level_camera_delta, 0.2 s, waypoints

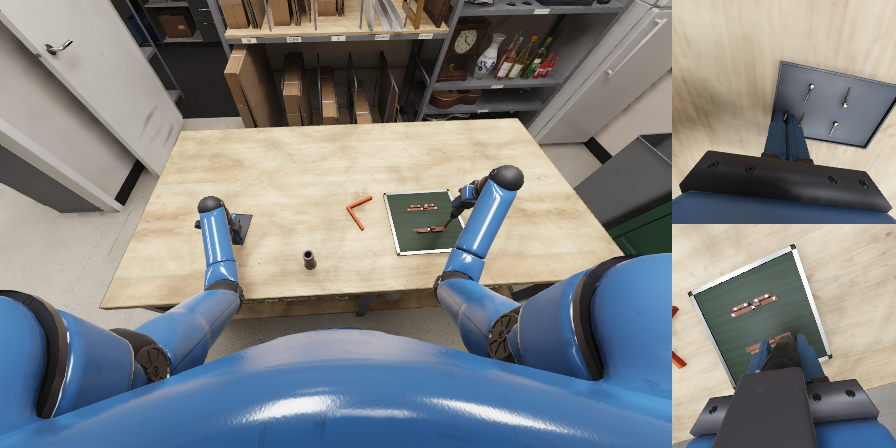R 450 651 476, 4 94 33, 99 0 -11, 37. L -401 814 418, 0 100 -1, 9 1 100, 5. Base. Camera 829, 0 86 52, 100 0 0

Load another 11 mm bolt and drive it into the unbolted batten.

R498501500501500500490 L500501499500500500495 B500500500
